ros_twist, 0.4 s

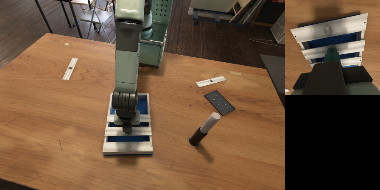R 526 55 60, 1 0 -100, 25 -97 0, 7. Camera 777 154 651, -61 -11 -79, -22 97 4

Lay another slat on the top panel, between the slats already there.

twist: {linear: {x: 0.001, y: 0.000, z: -0.014}, angular: {x: 0.00, y: 0.00, z: 0.00}}
gripper: {position: 0.000}
